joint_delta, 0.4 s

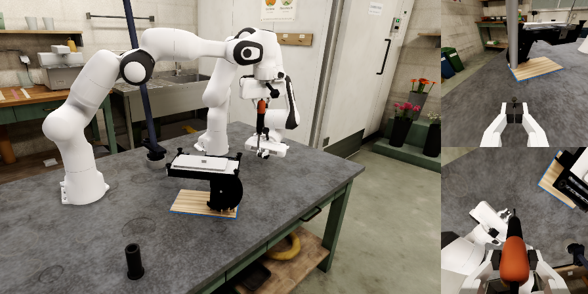R joints 56 39 6 56 -5 84 -99, 442 277 369, 3 -1 -100, -34 -94 0, 34. L joints -32 18 8 153 83 79 9, 427 318 126, 33 -93 -16, -94 -33 -2, 2. Camera 1133 -550 649, -69 60 -41, 65 76 2

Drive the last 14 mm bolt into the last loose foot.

R500500500499500501500466 L521502525502549492501498
